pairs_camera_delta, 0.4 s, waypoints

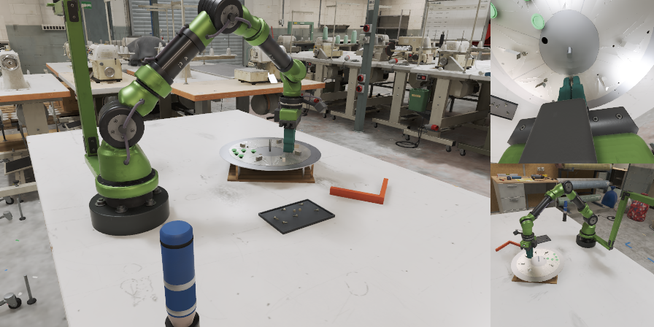R 131 -48 1067, -1 93 36, 29 -34 90, 6. Camera 401, 1 -94 -35

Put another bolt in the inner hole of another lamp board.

position x=+1 y=+4 z=+1 grip=-6
